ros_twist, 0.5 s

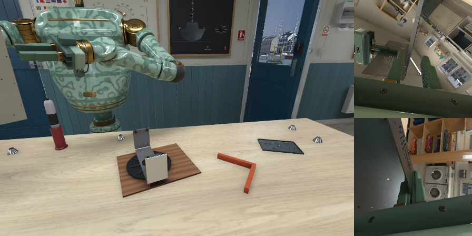R 604 -127 467, 67 58 -46, 35 29 89, 1. L 515 1 378, 65 -76 -1, 68 58 -45, 30. Base. Camera 1002 308 364, -93 13 -35, 15 99 -1

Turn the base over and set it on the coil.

right_twist: {linear: {x: 0.000, y: 0.000, z: 0.000}, angular: {x: 0.00, y: 0.00, z: 0.00}}
right_gripper: {position: 0.000}
left_twist: {linear: {x: 0.066, y: -0.082, z: 0.002}, angular: {x: -0.01, y: -0.01, z: 0.02}}
left_gripper: {position: 0.030}
cmd_vel: {linear: {x: 0.000, y: 0.000}, angular: {z: 0.000}}
